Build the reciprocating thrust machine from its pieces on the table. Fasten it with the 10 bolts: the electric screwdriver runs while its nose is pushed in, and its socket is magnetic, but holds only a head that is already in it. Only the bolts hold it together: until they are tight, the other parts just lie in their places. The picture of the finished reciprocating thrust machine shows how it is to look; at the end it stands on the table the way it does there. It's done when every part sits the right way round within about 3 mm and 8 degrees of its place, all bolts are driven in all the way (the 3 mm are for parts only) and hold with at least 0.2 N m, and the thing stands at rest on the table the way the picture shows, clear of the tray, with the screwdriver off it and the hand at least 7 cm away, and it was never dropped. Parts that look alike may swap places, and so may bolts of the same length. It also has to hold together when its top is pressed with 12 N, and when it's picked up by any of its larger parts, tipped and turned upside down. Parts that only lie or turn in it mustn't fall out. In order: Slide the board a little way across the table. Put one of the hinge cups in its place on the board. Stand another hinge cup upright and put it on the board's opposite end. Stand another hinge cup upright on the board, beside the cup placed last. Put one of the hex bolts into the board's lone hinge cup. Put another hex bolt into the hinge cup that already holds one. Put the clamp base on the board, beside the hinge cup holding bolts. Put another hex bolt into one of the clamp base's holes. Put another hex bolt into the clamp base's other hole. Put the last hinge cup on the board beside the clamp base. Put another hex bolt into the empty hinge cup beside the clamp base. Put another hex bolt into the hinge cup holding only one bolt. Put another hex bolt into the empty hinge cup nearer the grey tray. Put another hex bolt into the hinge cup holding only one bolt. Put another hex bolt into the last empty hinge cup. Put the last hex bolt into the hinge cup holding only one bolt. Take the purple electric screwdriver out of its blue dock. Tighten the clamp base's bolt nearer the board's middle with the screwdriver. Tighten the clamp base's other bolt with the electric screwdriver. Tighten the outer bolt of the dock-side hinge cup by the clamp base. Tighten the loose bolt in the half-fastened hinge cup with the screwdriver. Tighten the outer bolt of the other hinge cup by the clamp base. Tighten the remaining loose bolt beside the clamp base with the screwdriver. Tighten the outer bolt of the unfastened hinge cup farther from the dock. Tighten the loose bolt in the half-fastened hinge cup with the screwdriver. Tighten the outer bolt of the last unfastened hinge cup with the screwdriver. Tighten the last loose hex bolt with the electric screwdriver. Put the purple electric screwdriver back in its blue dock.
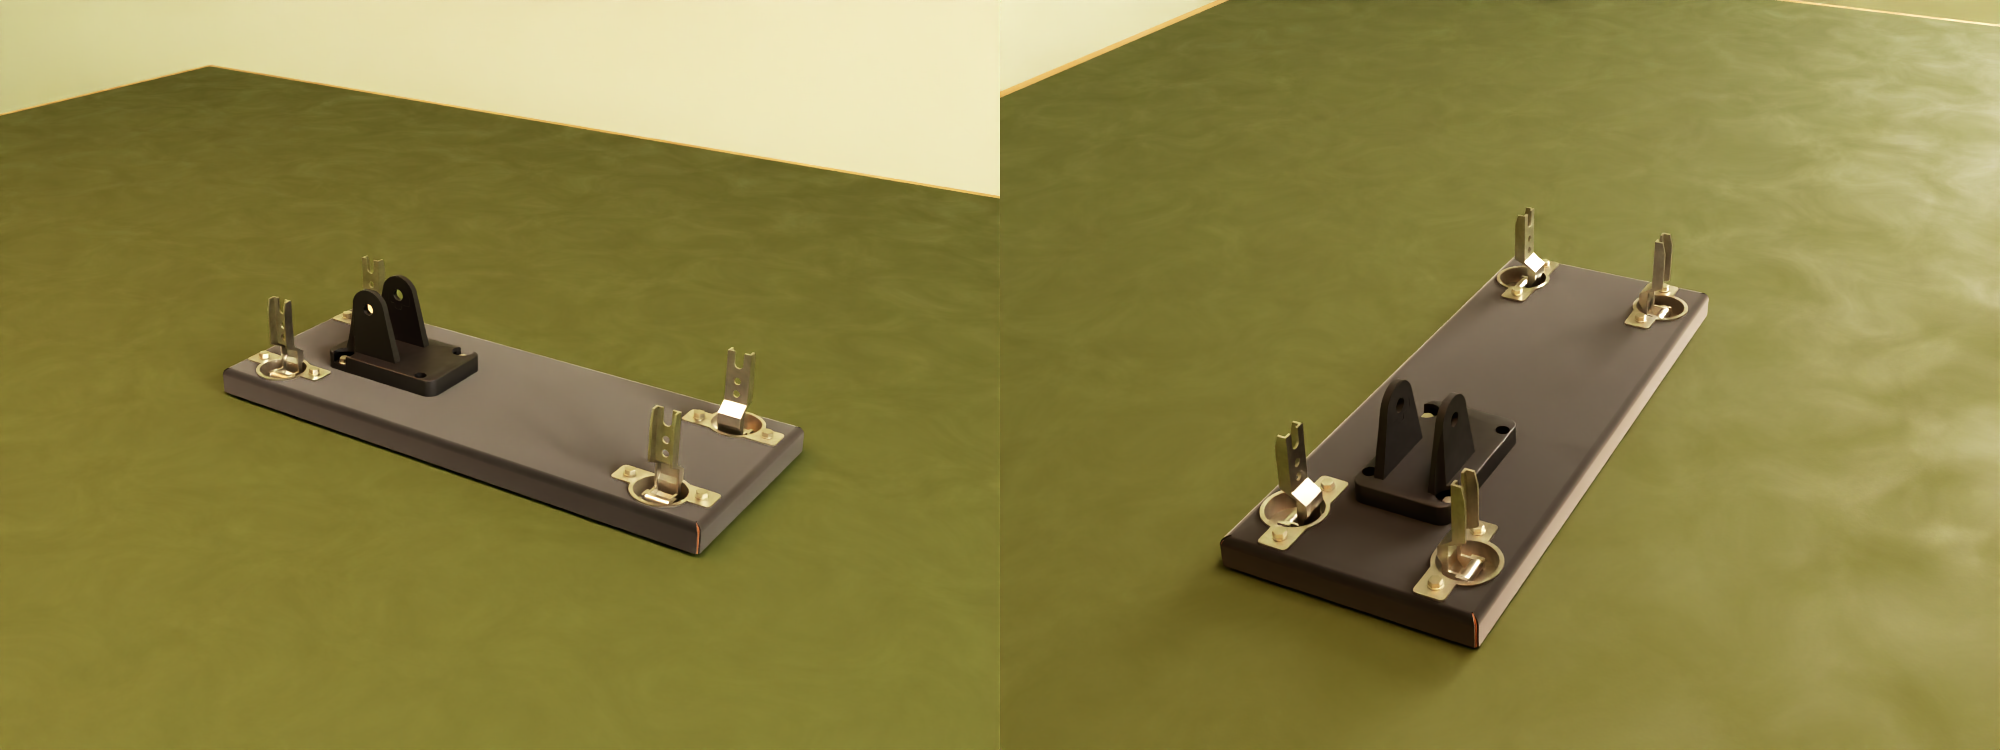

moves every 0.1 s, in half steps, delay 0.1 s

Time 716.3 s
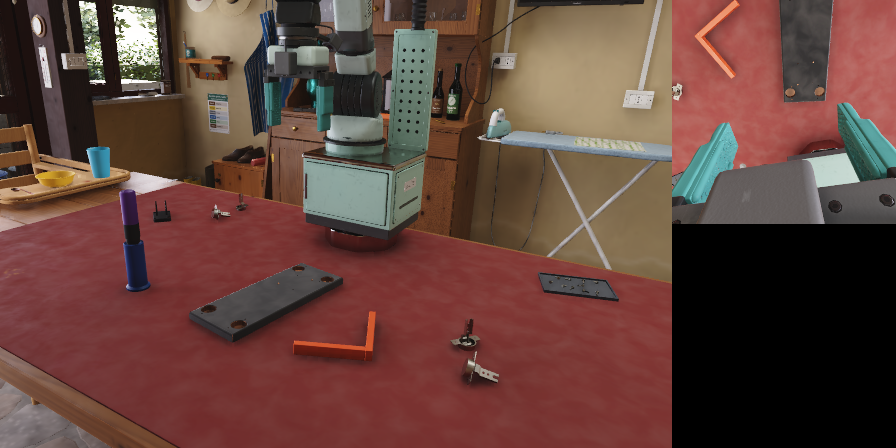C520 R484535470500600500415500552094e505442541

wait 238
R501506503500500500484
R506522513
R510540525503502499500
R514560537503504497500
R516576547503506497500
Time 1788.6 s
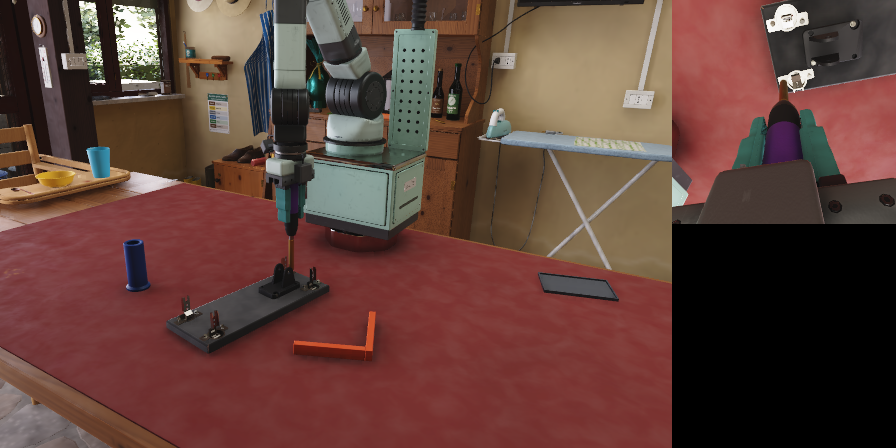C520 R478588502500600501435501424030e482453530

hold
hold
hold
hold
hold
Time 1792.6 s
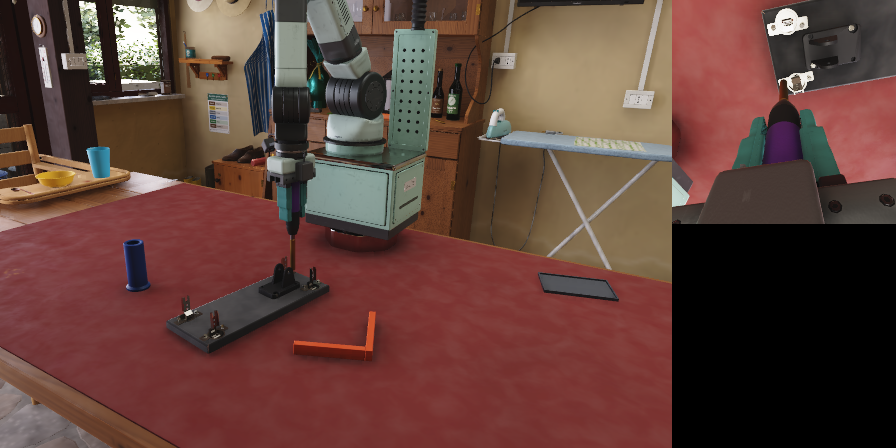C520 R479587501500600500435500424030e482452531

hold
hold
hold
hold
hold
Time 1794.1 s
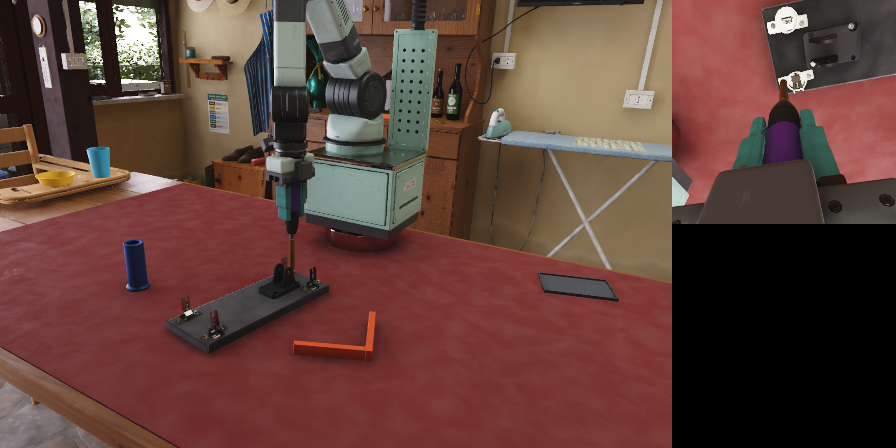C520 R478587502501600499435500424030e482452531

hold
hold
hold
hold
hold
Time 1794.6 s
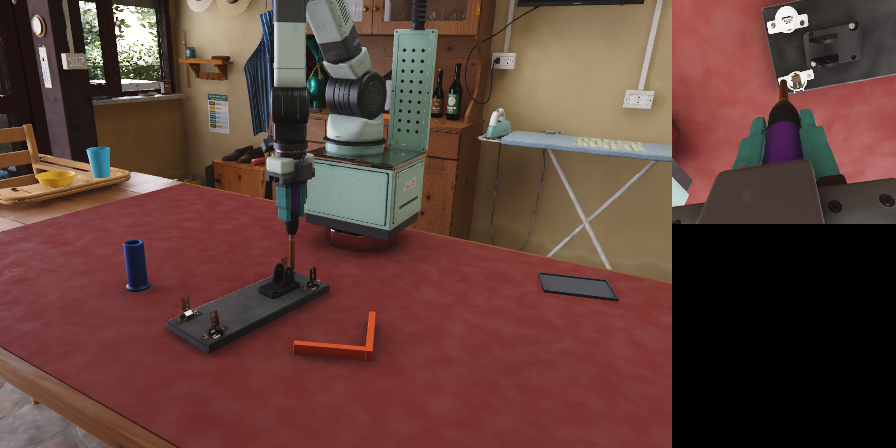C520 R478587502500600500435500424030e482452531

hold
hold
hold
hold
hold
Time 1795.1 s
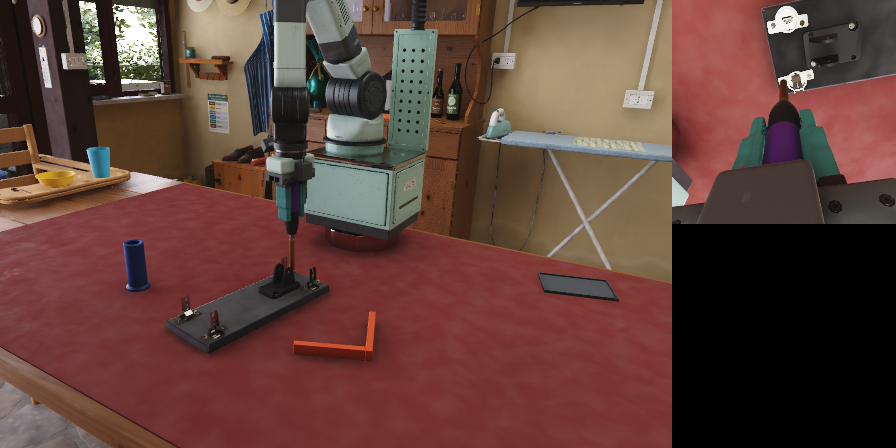C520 R478587502500600500435500424030e482452531

R501500498
R501496498
R501496498
R501496498
hold
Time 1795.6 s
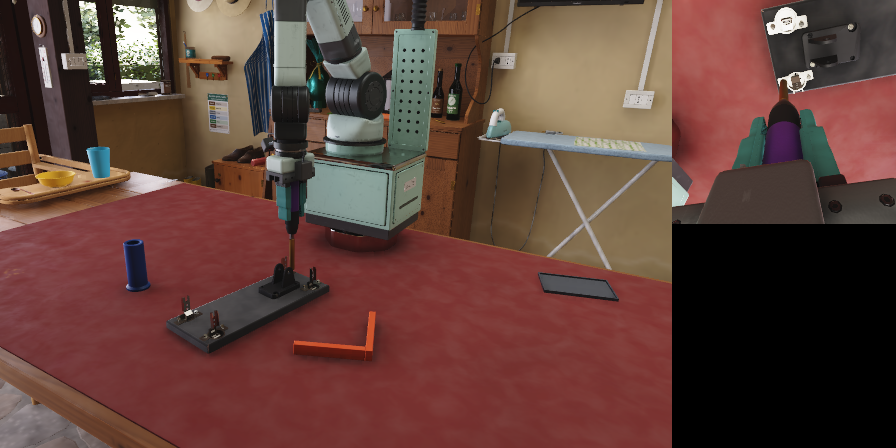C520 R478587501501600499435500424030e482452531

R500500500
R500502500
R500504500
hold
hold
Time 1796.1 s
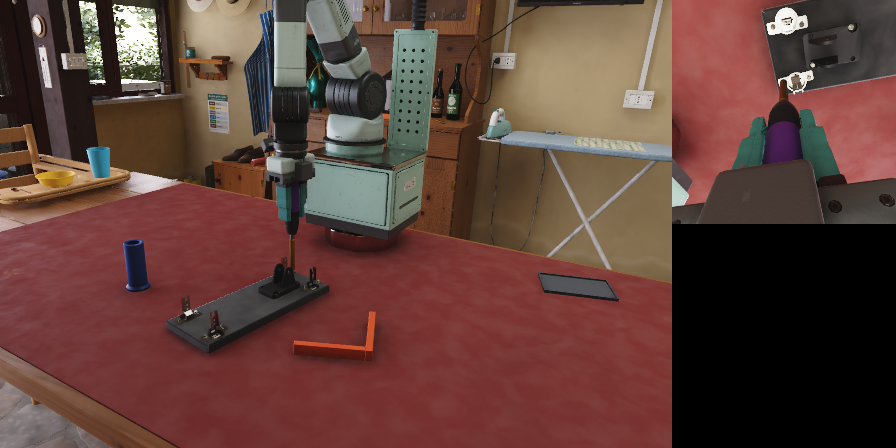C520 R478587501501600500435500424030e482452531

hold
hold
hold
hold
hold
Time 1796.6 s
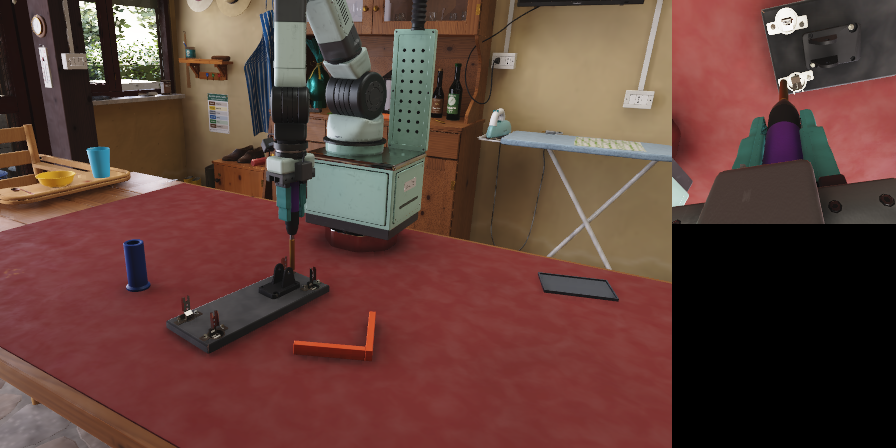C520 R478587501501600500435500424030e482452531

hold
hold
hold
R501498498
R501496498
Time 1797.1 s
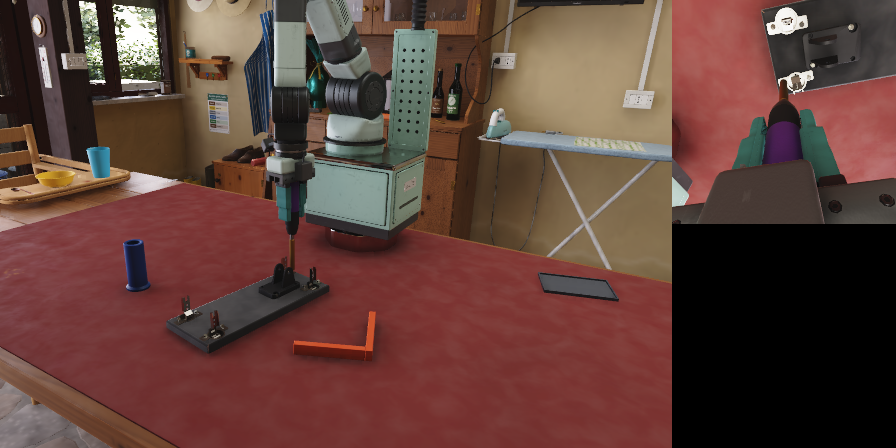C520 R478587501501600500435500424030e482452531

R500496500
R499498504
hold
hold
R500502500
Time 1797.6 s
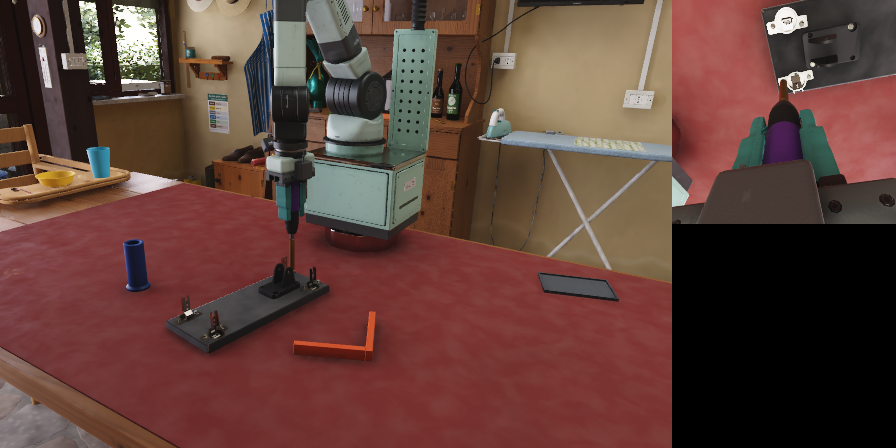C520 R478587502501600499435500424030e482452531

R500504500
hold
hold
hold
hold
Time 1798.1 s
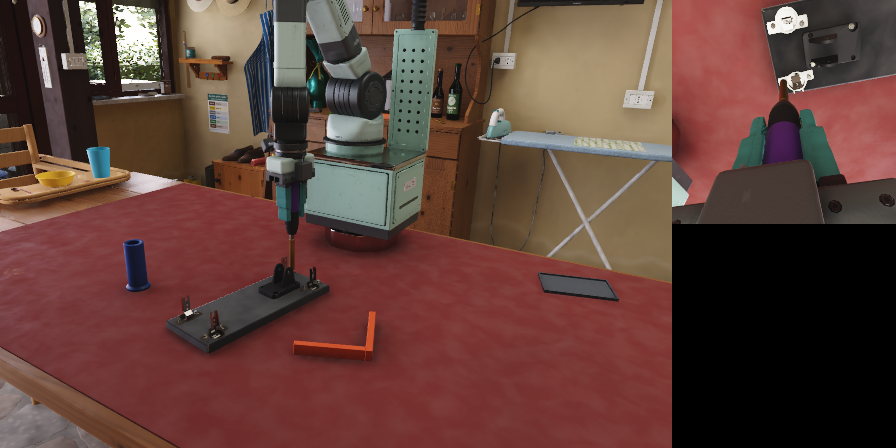C520 R478587502500600500435500424030e482452531

hold
hold
hold
hold
hold
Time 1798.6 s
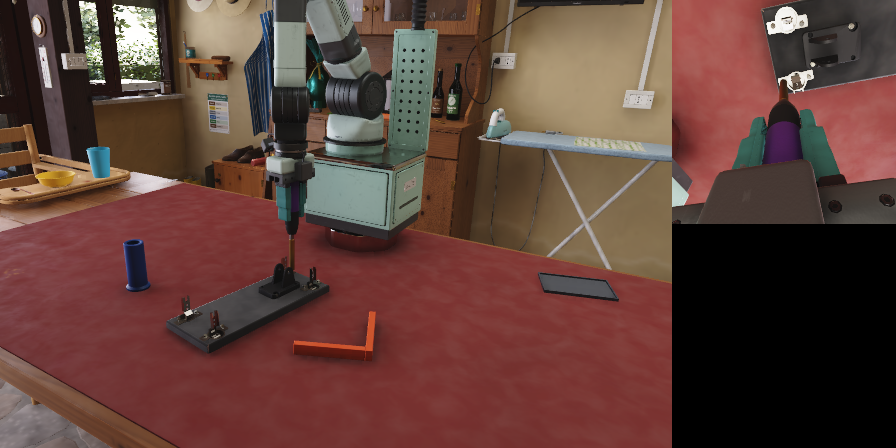C520 R478587502500600500435500424030e482452531

R501500498
R501498498
R503496497
hold
hold
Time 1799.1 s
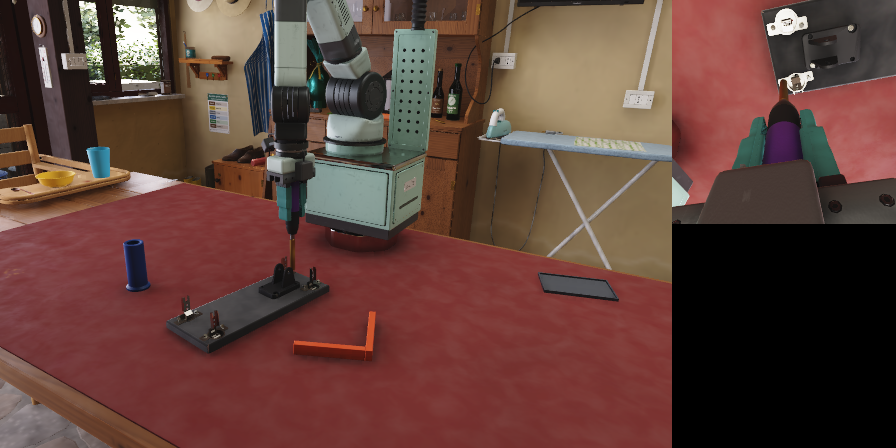C520 R478587501501600499435500424030e482452531

hold
R500500500
R500502500
R500502500
hold
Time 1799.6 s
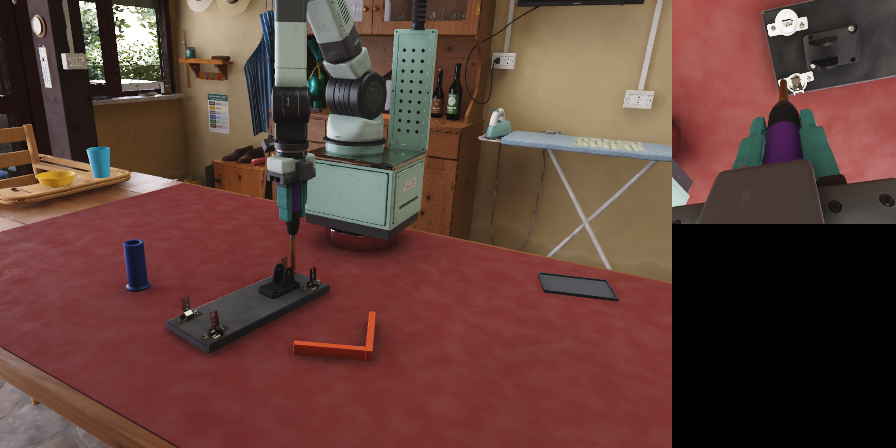C520 R479587501501600500435500424030e482452531

R500502500
hold
hold
hold
hold
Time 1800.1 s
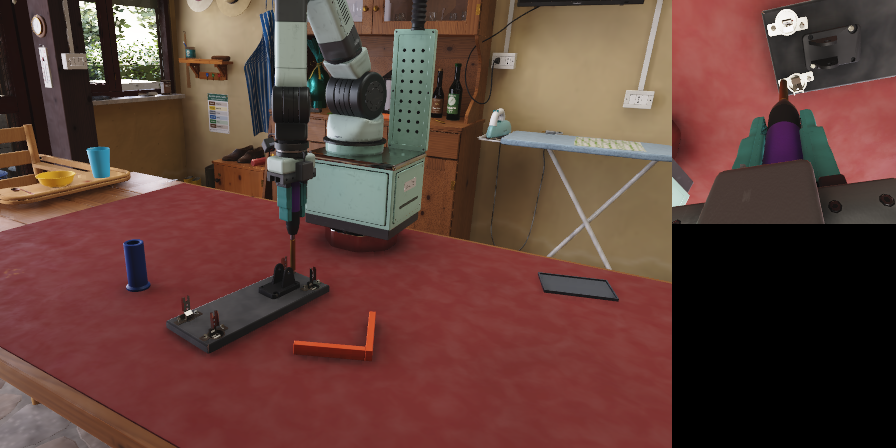C520 R479587501500600500435500424030e482452531

hold
hold
hold
R501500498
R501496498
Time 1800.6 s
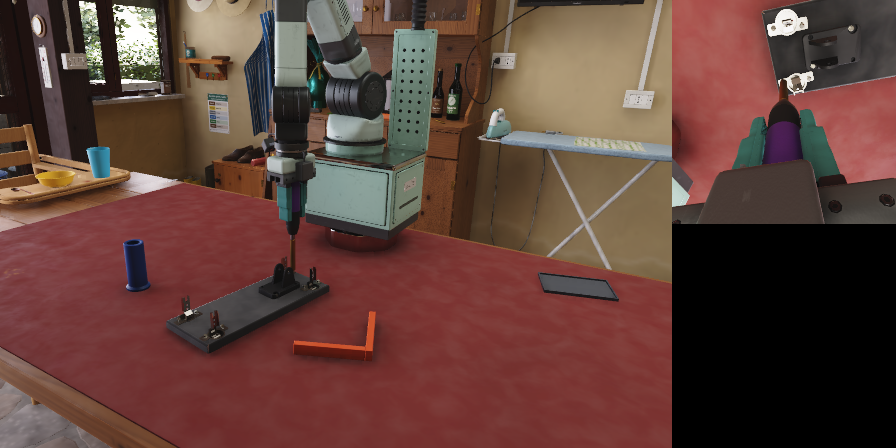C520 R479587501500600500435500424030e482452531

R499496502
R495496507
R494498504
hold
R500502500
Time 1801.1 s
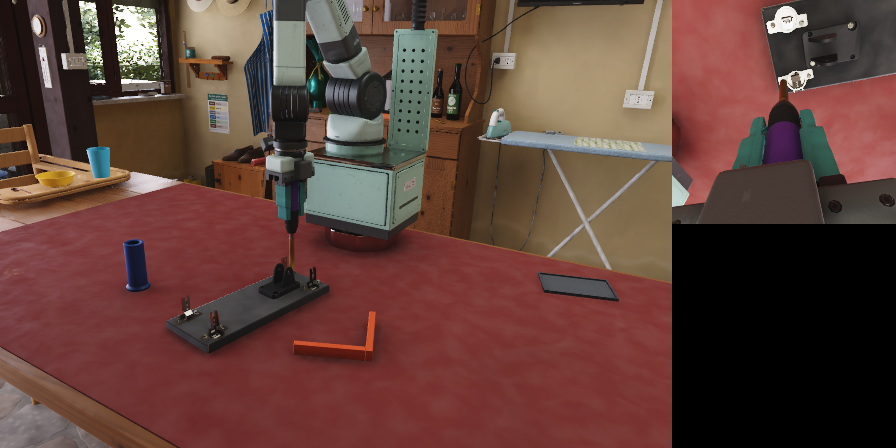C520 R478587502501600499435500424030e482452532

R500504500
hold
R500500500
hold
hold
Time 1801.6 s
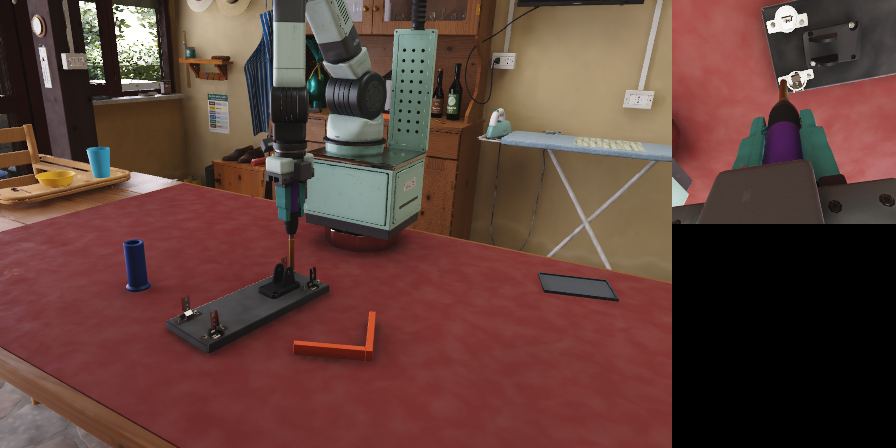C520 R478587502501600500435500424030e481452531

hold
hold
hold
hold
hold
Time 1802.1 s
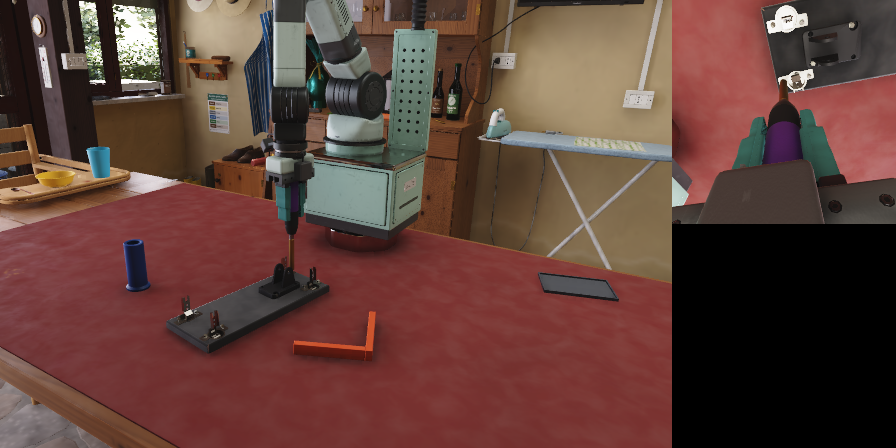C520 R478587502501600500435500424030e481452531

hold
R500502500
R500504500
hold
R501504498
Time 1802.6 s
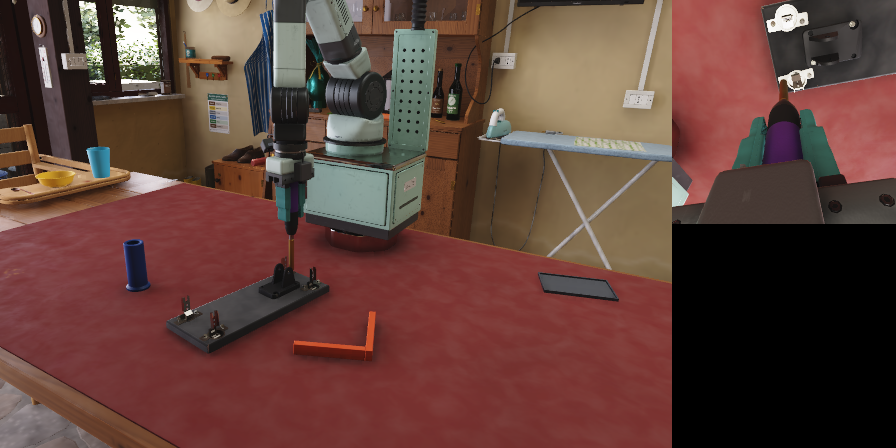C520 R478588502500600500435500424030e482453531

hold
hold
R501504498
hold
hold
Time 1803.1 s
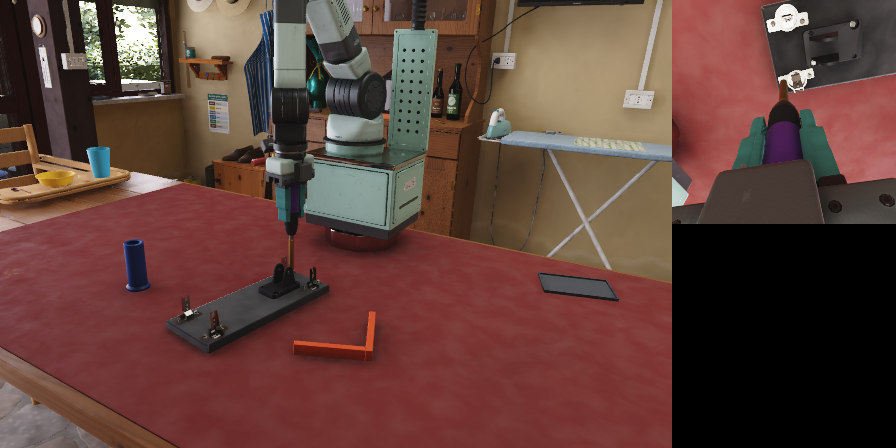C520 R478588502500600500435500424030e482453530

R500504500
hold
R501506498
R501504498
hold
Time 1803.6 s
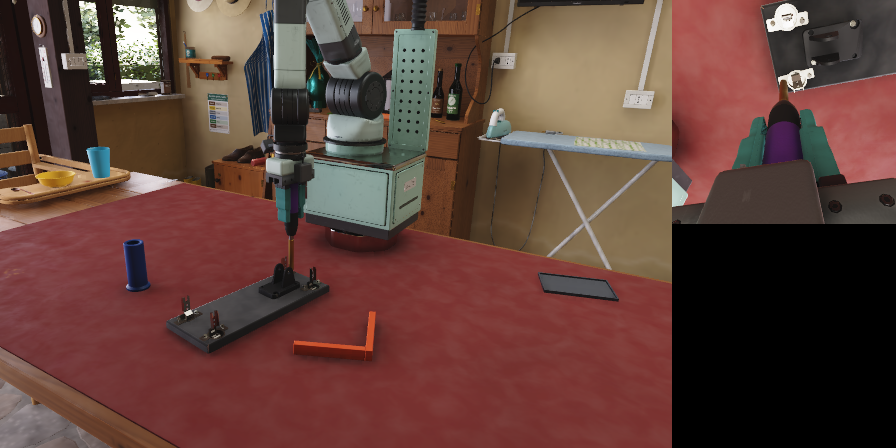C520 R478588502500600500435500424030e482453530

R501504498
hold
hold
hold
R501506498
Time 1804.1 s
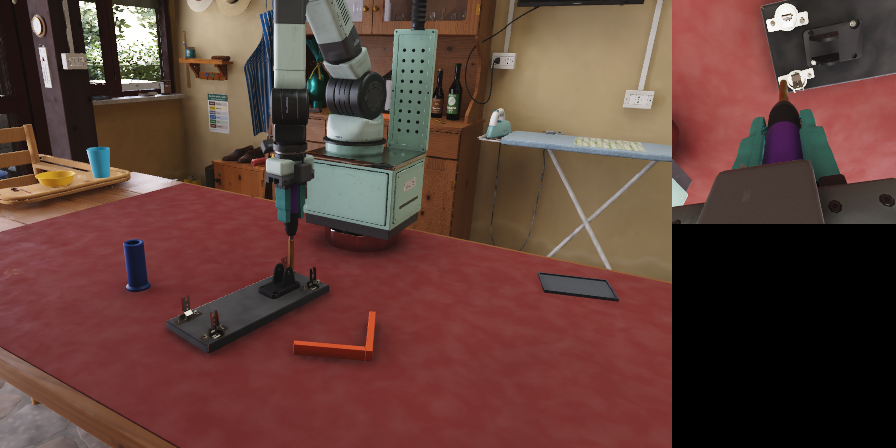C520 R478588502500600500435500424030e482453530

hold
R501504498
hold
hold
hold
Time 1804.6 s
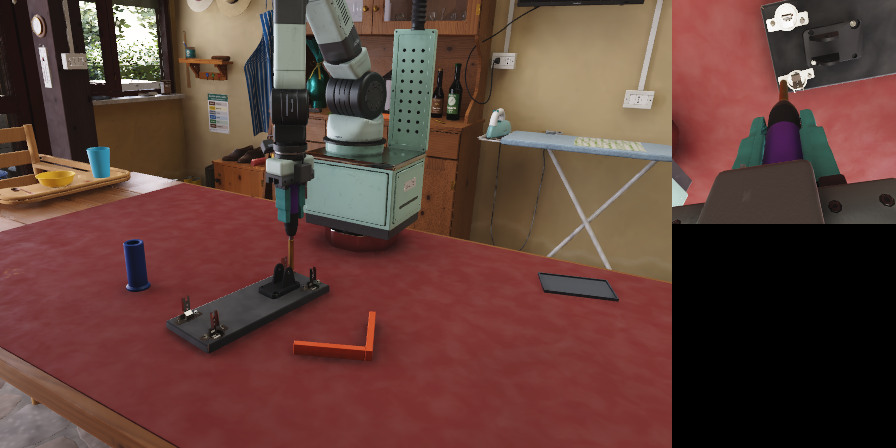C520 R478588502500600500435500424030e482453530

hold
hold
hold
hold
hold
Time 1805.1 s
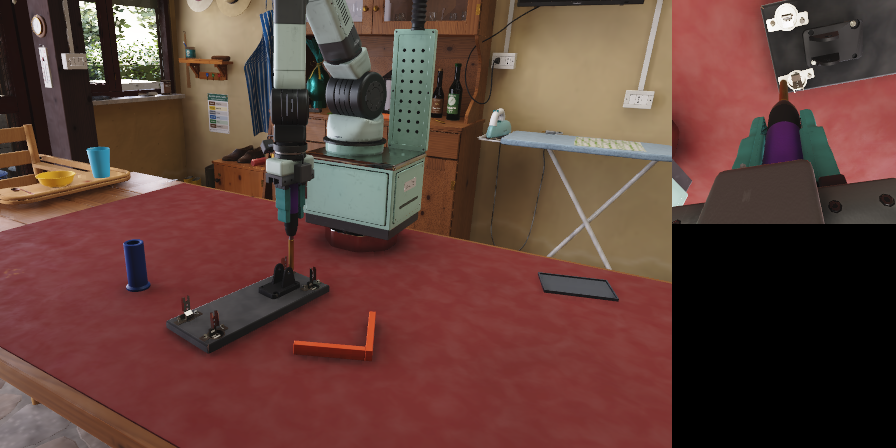C520 R478588502500600500435500424030e482453530

hold
hold
R501502498
hold
R501500498
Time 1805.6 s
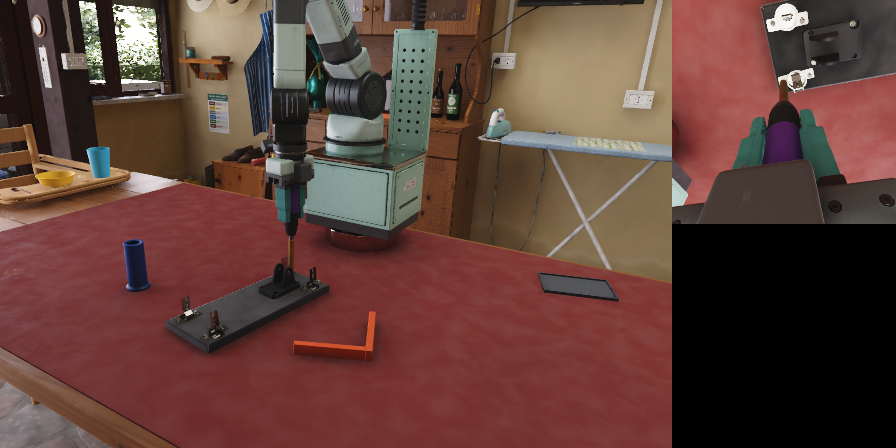C520 R478588502500600501435500424030e482453530

R501498498
R501496498
R501494498
R500490500
R500486500
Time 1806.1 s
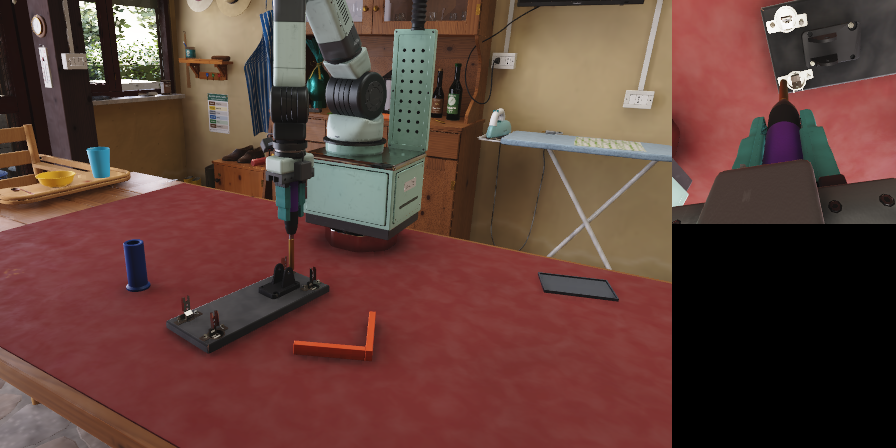C520 R478587502501600499435500424030e481452531

R500486500
hold
hold
hold
hold
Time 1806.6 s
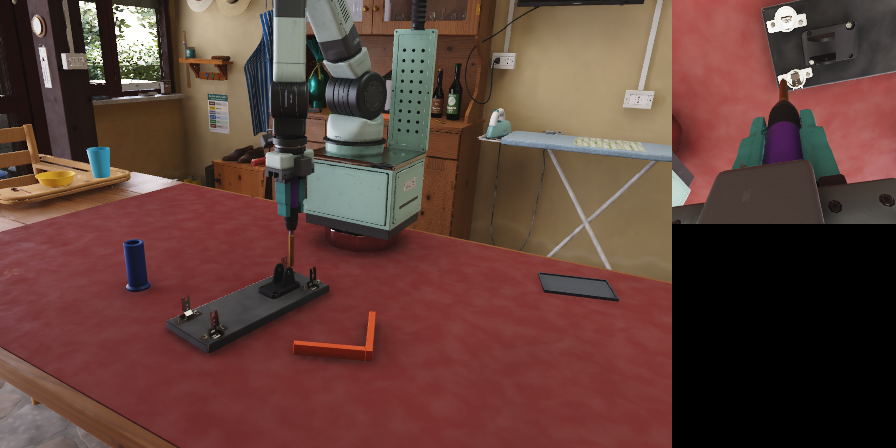C520 R478585502501600499435500424030e482451534

hold
hold
hold
hold
hold
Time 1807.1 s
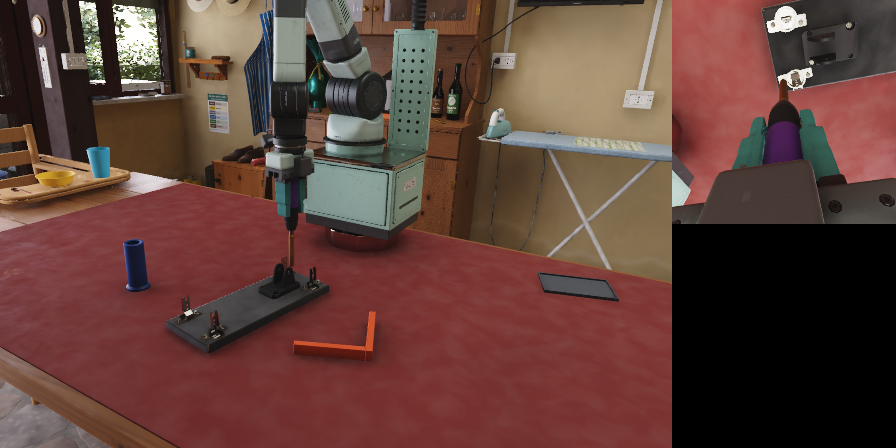C520 R478585502501600499435500424030e482451533

R503492499
R506484496
R506480496500498500500
R506484496
R503488497
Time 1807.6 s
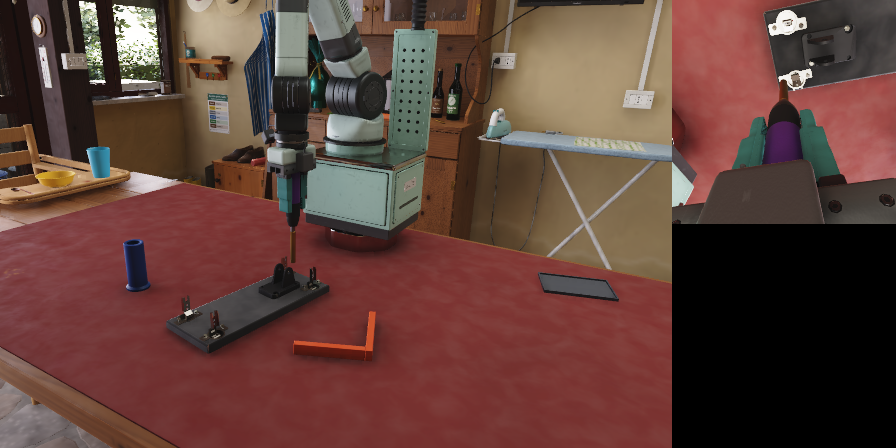C520 R479582501500600500435500424030e483450535

R501492498
R501494498
R503496499
hold
hold
hold
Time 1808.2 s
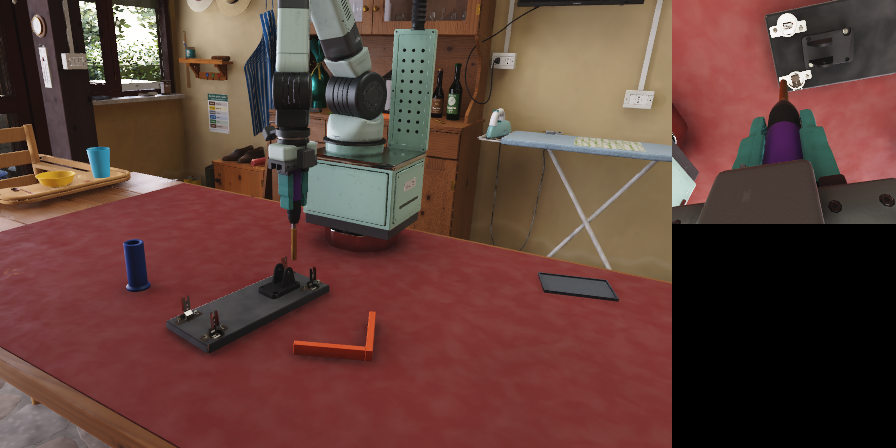C520 R479581501501600499435500424030e484449537

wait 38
R497500501499500497500
R494502504497500497500
R492502505498500495500
R492502505498500495500
R492502503496500494500
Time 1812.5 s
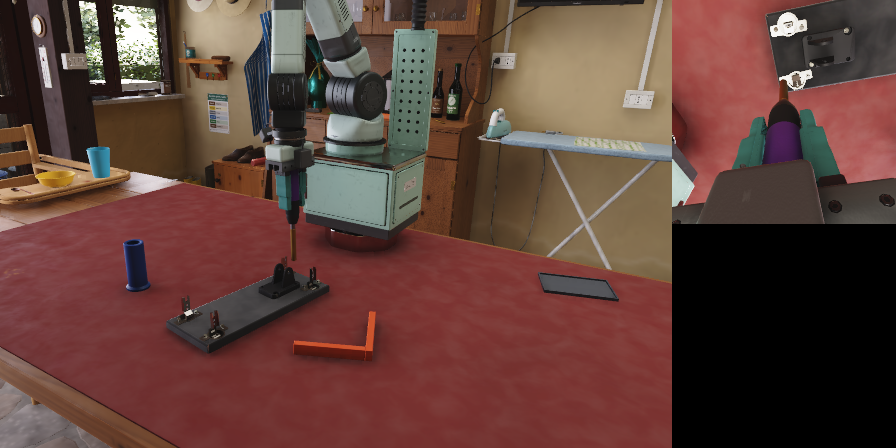C520 R478581501503600498435501424030e481449538

R492502505496500494500
R492502505496500494500
R492502505498500495500
R494502504498500495500
R492502503498500495500
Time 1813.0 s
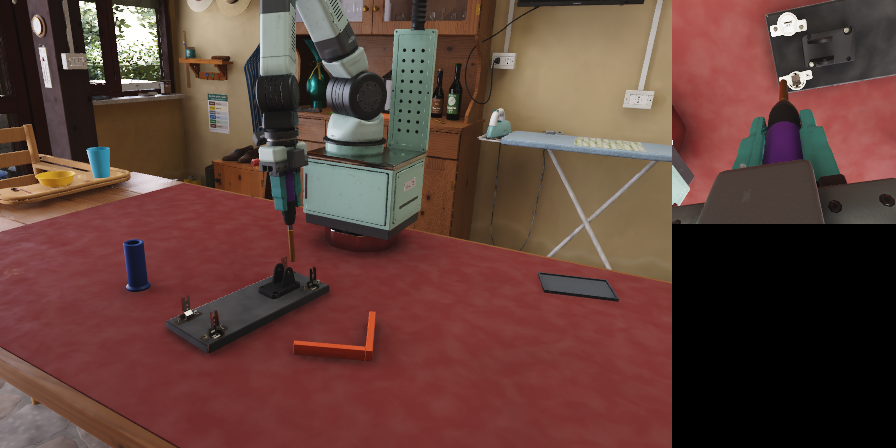C520 R476582503509599495435502424030e474451542

R492502505496500494500
R492502505496500494500
R492504505496500494500
R492504503498500495500
R493504506498500495500
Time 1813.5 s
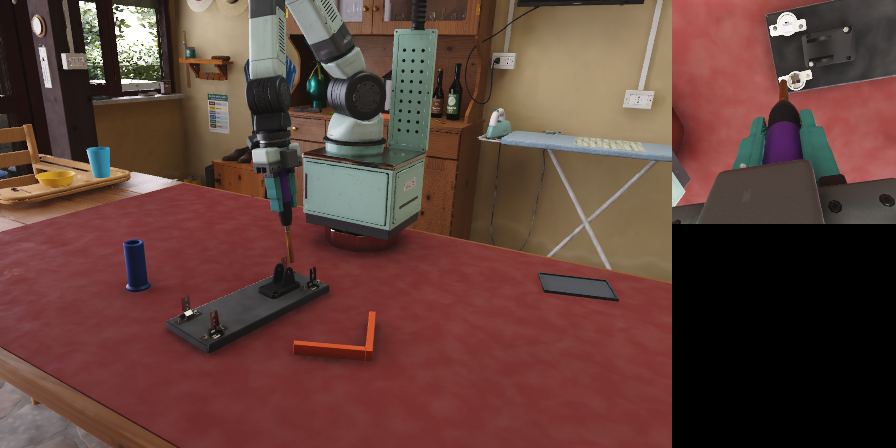C520 R474583504514599491436502424030e469452545

R493504506498500495500
R492504505498500495500
R492506503498500495500
R495508502497500497500
R497508501
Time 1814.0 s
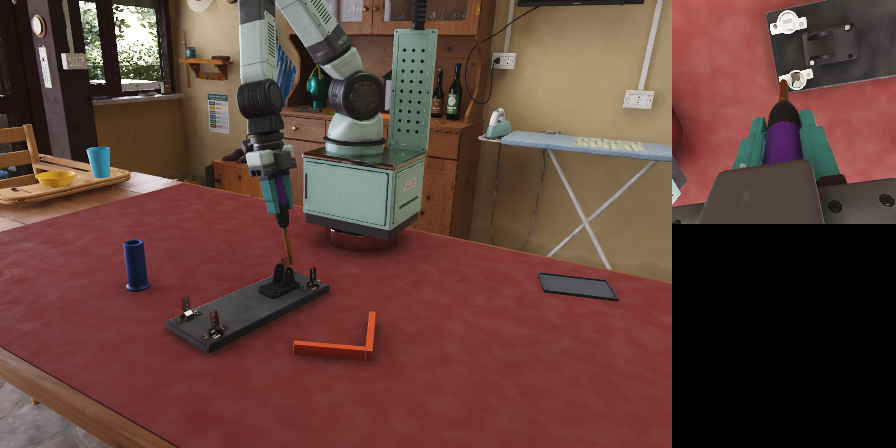C520 R472585505518598489436504424030e464455549

R499508502
R500508500
R500506500
R500504500
R500504500501500498500
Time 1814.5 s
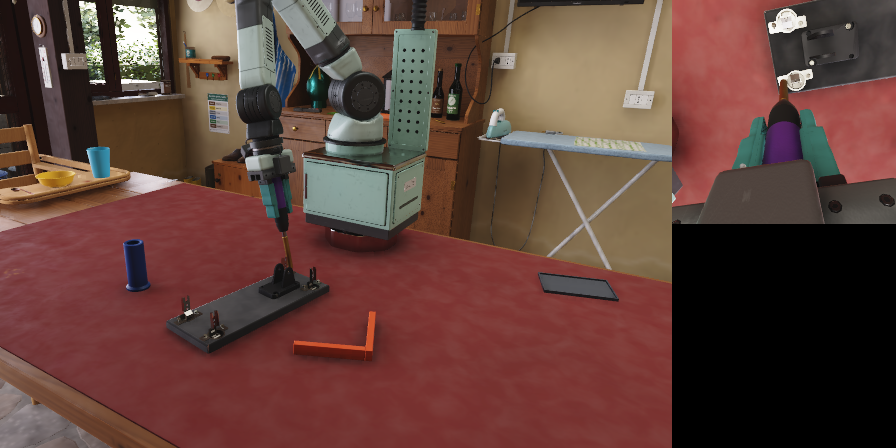C520 R472587505518598489436503424030e462457548

hold
R500502500
hold
R497500501
R497500501
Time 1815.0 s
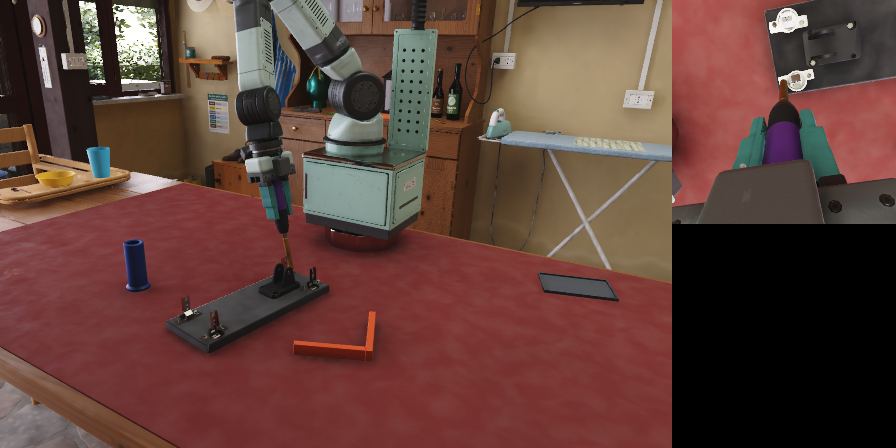C520 R472588505519598489436504424030e461457547

R497500501
hold
R500500500
R503500499
R503500497499500502500
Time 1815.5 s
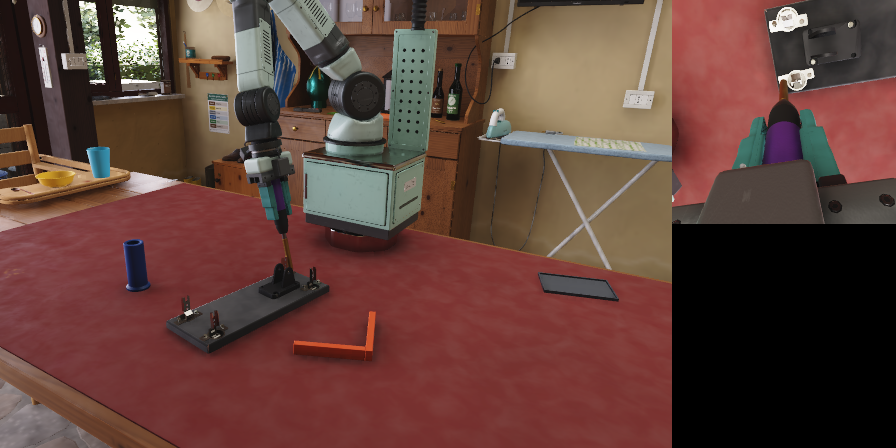C520 R472588505519598489436504424030e461458547

R507498494
R507498492501500503500
R508498495502500505500
R508498495502500505500
R510498495502500505500
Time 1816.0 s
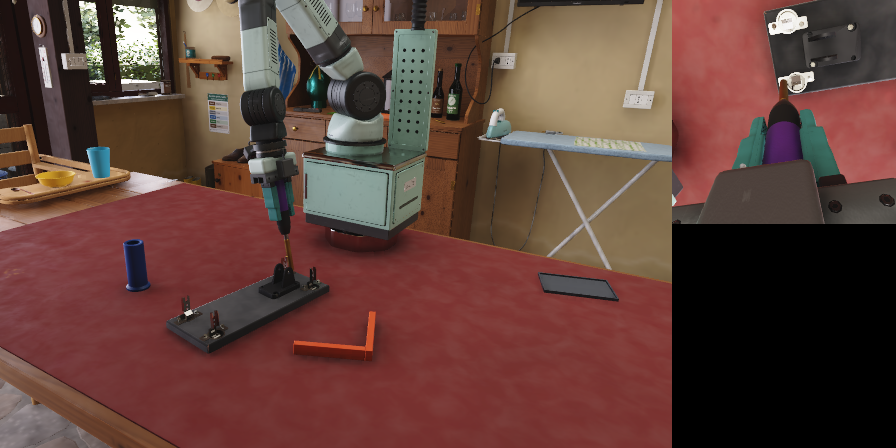C520 R473588504516598491436503424030e464457544

R509498493502500505500
R509498493504500506500
R508498495504500506500
R510498495502500507500
R510498495502500507500
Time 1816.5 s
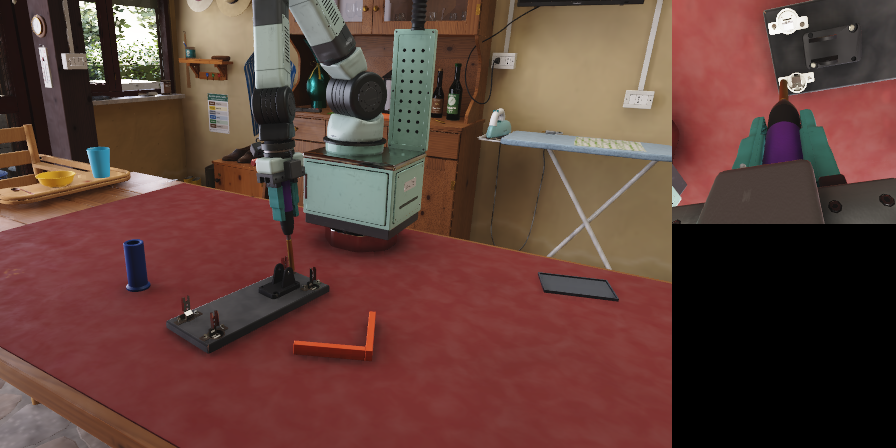C520 R475588503509599495435502424030e471454538

R508498495503500508500
R508500495503500508500
R508498495503500508500
R506498496504500506500
R503500497
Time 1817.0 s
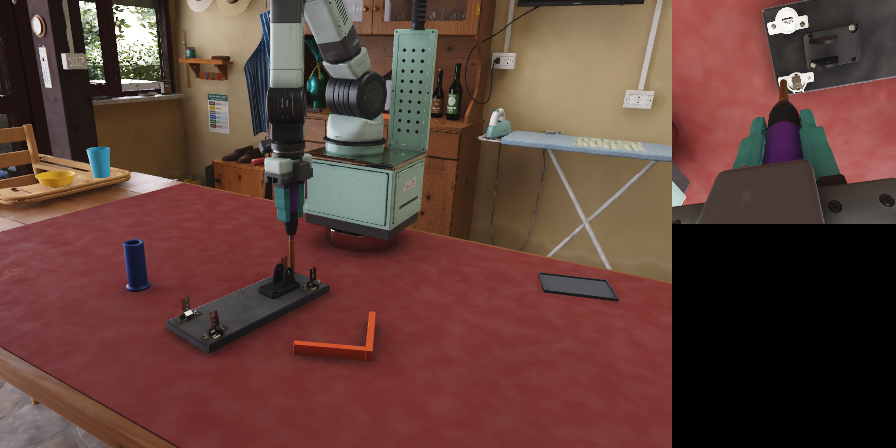C520 R478588502502600499435500424030e481453531

hold
hold
hold
hold
hold
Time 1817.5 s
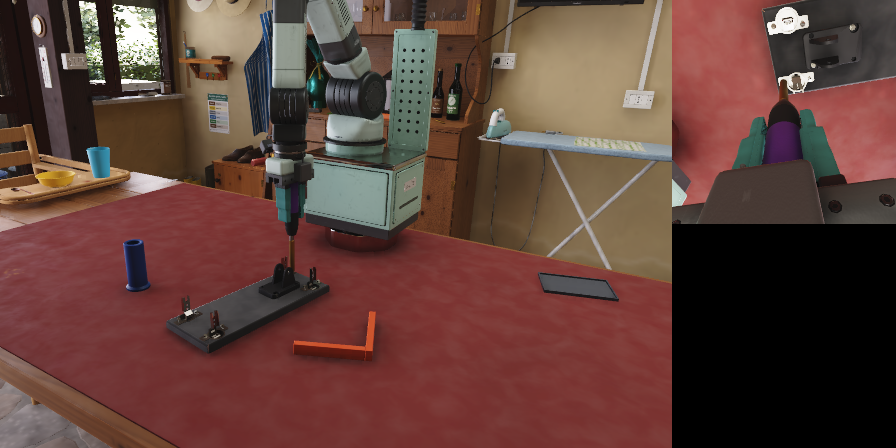C520 R478588501501600500435501424030e482453530

hold
hold
hold
hold
hold
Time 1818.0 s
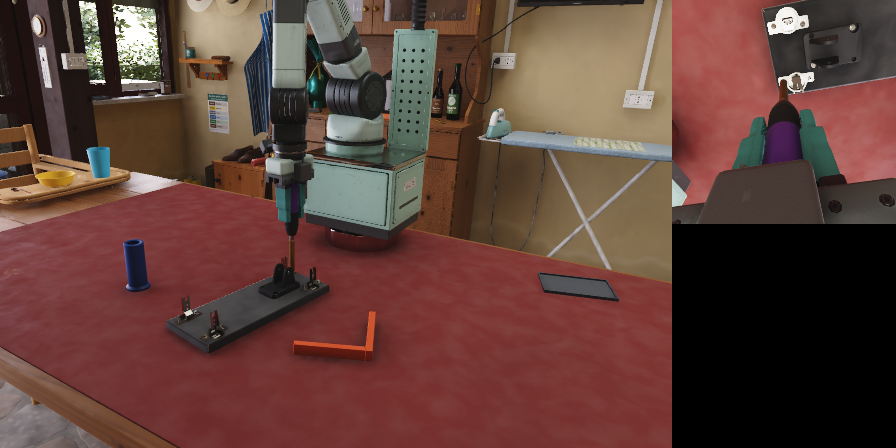C520 R478588501501600500435501424030e482453530

hold
hold
hold
hold
hold
